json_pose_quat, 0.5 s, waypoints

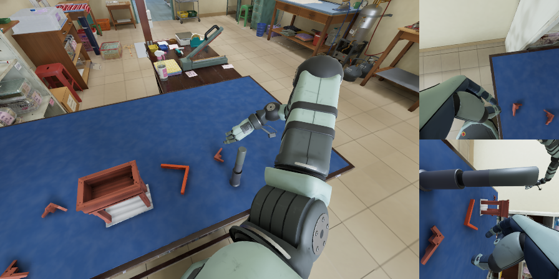R 370 -459 918, 61 10 -79, 0 99 13, 25, tips 12 14 105, 13 65 105, 5 37 62, -8 34 55. L 522 520 1134, 37 -68 -63, 3 -67 75, 0, tips 13 -32 104, 14 -47 105, 5 -37 62, -8 -34 56. Base. Head -47 48. Camera 107 -57 1441, 46 -49 -74, -73 -69 0
{"right": {"position": [0.370, -0.459, 0.918], "rotation": [0.321, 0.022, 0.945, 0.059], "gripper": 0.025, "thumb": [0.012, 0.014, 0.105], "index": [0.013, 0.065, 0.105], "middle": [0.005, 0.037, 0.062], "ring": [-0.008, 0.034, 0.055]}, "left": {"position": [0.522, 0.520, 1.134], "rotation": [0.399, 0.897, 0.093, 0.167], "gripper": 0.000, "thumb": [0.013, -0.032, 0.104], "index": [0.014, -0.047, 0.105], "middle": [0.005, -0.037, 0.062], "ring": [-0.008, -0.034, 0.056]}, "base": [0.000, 0.000, 0.000], "head": [-0.814, 0.837]}

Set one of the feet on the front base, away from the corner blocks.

{"right": {"position": [0.360, -0.448, 0.815], "rotation": [0.382, -0.088, 0.919, 0.033], "gripper": 0.026, "thumb": [0.012, 0.012, 0.105], "index": [0.013, 0.066, 0.105]}, "left": {"rotation": [0.396, 0.898, 0.092, 0.166], "gripper": 0.001, "thumb": [0.012, -0.032, 0.104], "index": [0.013, -0.047, 0.106], "middle": [0.005, -0.037, 0.063]}, "head": [-0.811, 0.837]}
